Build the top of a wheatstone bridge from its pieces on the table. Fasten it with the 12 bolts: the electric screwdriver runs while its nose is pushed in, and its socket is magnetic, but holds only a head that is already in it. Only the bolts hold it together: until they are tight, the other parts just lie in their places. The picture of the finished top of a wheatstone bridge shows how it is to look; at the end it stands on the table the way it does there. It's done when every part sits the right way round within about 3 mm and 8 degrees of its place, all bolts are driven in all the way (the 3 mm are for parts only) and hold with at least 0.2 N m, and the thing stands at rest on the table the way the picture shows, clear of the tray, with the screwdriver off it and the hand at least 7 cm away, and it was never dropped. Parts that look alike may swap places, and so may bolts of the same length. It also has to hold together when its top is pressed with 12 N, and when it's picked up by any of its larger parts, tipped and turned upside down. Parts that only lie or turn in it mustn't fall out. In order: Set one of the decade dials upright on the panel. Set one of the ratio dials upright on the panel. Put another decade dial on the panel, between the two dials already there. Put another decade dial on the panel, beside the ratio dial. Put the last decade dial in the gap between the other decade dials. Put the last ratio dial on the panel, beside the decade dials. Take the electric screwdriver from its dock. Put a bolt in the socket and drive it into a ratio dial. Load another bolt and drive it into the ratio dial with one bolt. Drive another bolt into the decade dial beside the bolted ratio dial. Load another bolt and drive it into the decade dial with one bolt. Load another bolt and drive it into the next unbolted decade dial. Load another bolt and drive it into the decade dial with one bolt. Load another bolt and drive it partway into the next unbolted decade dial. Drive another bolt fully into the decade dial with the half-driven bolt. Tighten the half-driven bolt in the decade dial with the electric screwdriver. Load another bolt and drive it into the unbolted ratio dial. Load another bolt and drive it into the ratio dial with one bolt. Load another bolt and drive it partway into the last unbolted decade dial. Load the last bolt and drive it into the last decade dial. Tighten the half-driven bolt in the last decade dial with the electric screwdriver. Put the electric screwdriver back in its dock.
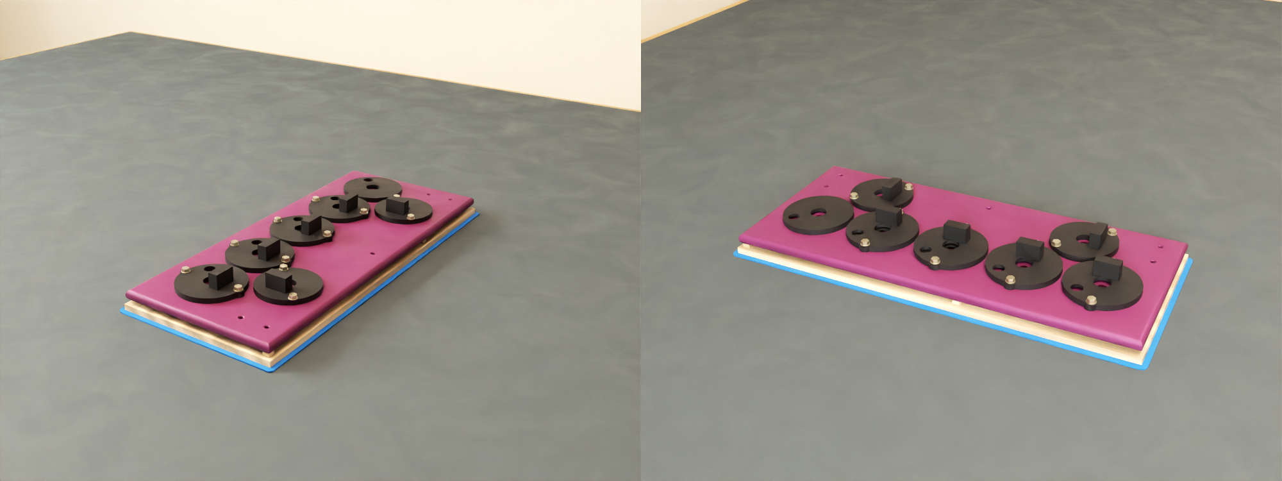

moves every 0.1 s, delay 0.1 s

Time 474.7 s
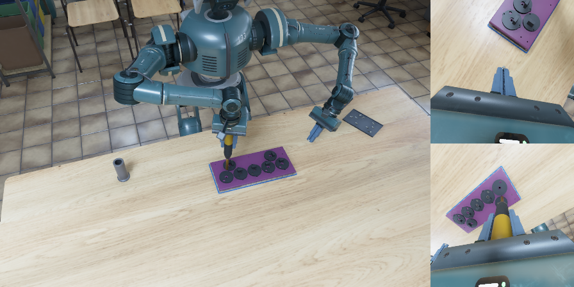C549 R514716429501600501401501511029e440651430 L598743458458585468439500579002e637681548

hold
hold
hold
hold
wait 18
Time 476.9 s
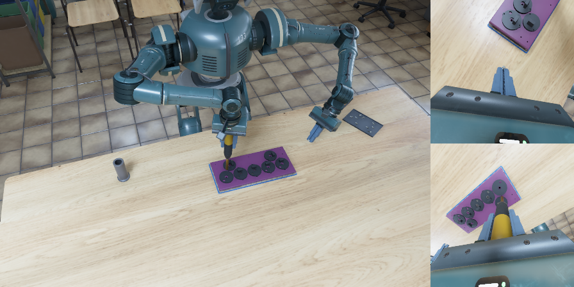C549 R514716429501600501401501512029e440651430 L598743458458585468439500579002e637681548

hold
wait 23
R500503500
R500502499
R500499499
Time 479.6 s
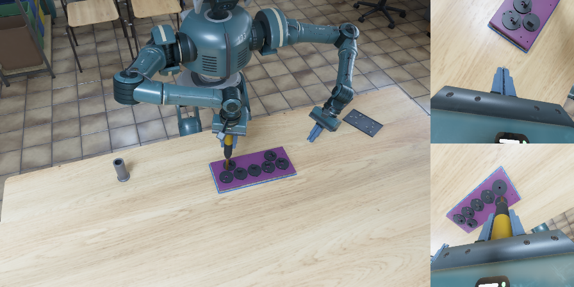C549 R514716429501600501401501512029e440651430 L598743458458585468439500579002e637681548

R500494500
R500488500
R502481501e500489503
R508480503501500498500
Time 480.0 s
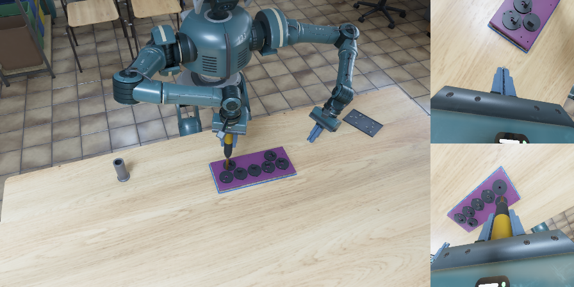C549 R514713429501600501401501512029e439650430 L598743458458585468439500579002e637681548

R517482504502500497500
R525485505504500496500
R533488507505500494500
R538491509505500493500
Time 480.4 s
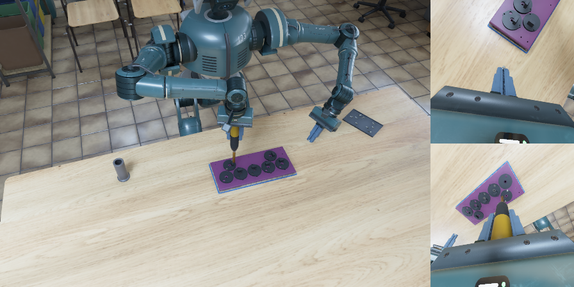C549 R521706431505600504401505512029e443647430 L598743458458585468439500579002e637681548

R539492509505500493500e525501499
R539492509505500493500
R540493509505500493500
R539495509505500493500
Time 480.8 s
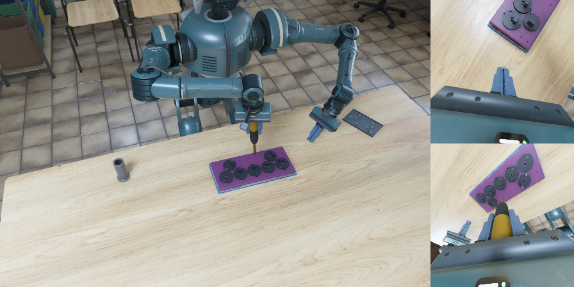C549 R538702434515598512402514513029e455648429 L598743458458585468439500579002e637681548

R540496509505500492500
R540496508505500492500
R540494507505500493500
R539494507506500493500e527506506
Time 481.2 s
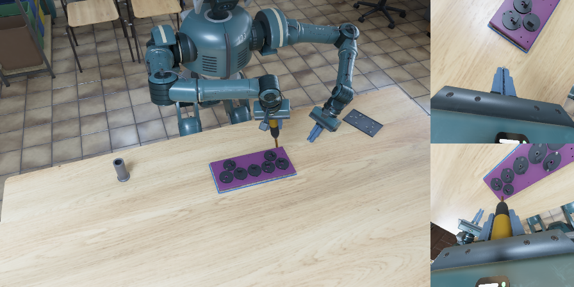C549 R555701438526595520404523514029e467652430 L598743458458585468439500579002e637681548

R538496507506500492500
R534499507505500493500
R529504508504501494500
R521508507503500495500
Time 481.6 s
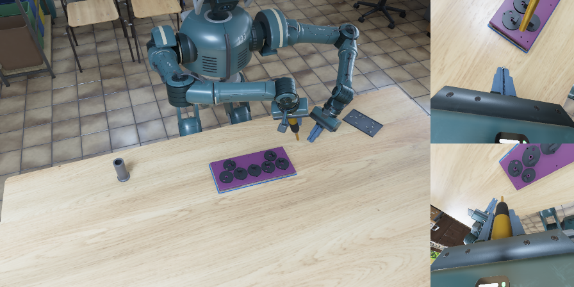C549 R572699441535589528407532516029e478656432 L598743458458585468439500579002e637681548

R511508505502500496500
R505505502
hold
R500500500
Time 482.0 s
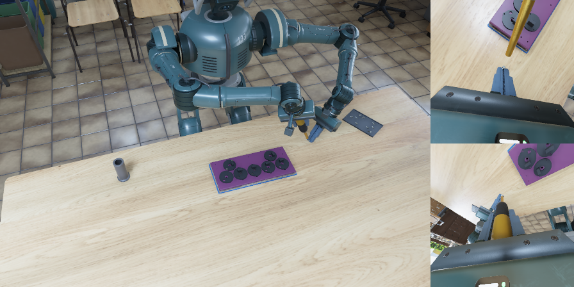C549 R578703443540586531408536518029e482660433 L598743458458585468439500579002e637681548

hold
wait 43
L499499499
L498496497
L496491496
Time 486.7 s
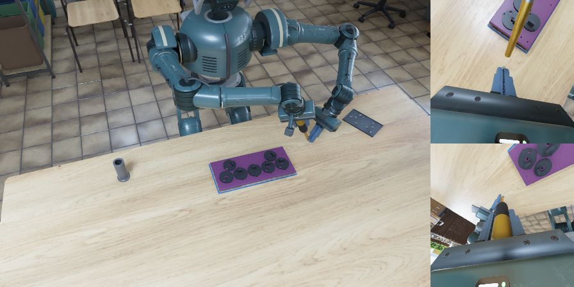C549 R578703443540586531408536518029e482660433 L598743458458585468439500579002e637681548

L493487495
L493487495
L495491496
L498494497
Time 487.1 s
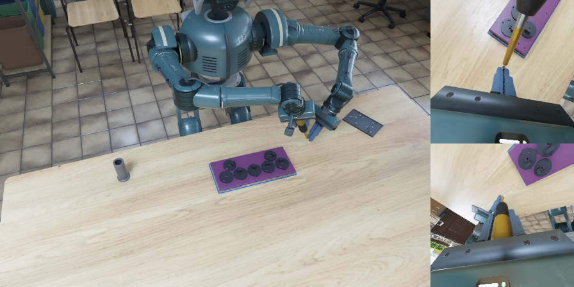C549 R578703443540586531408536518029e482660433 L596738456458585468439500579002e637681546

L499497499
R500500500503504501500 L499498499
R500500501507514504500 L499499500
R500501501510522507500
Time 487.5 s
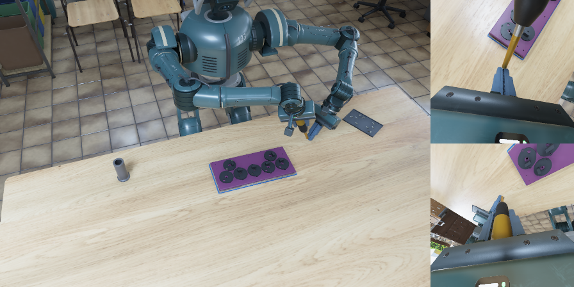C549 R578703443540586531409535520029e482660433 L595737455459585468439500579002e637682545

R500501502512525509500 L499499500
R500501501509518507500 L499499499
R500500501500500500500
R500500500494485495500
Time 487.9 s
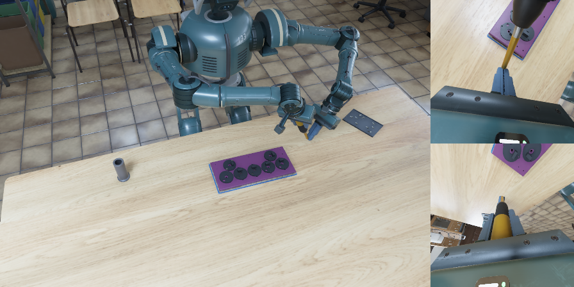C549 R578703444541586530418521553029e482658433 L595736455458585468439500579000e637682545

R500500500492479493500
R500500501493482494500
R500500501496490496500 L500499501
hold
